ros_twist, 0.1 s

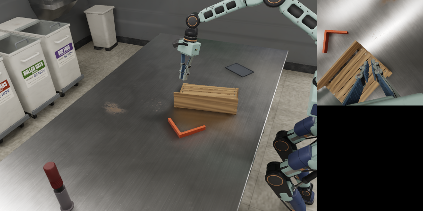R 686 113 138, 10 22 -97, 93 -36 1, 11. Base. Camera 193 1237 859, 41 -70 -59, -88 -46 -6

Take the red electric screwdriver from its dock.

twist: {linear: {x: -0.002, y: 0.000, z: 0.063}, angular: {x: 0.00, y: 0.00, z: 0.00}}
gripper: {position: 0.011}
cmd_vel: {linear: {x: 0.000, y: 0.000}, angular: {z: 0.00}}
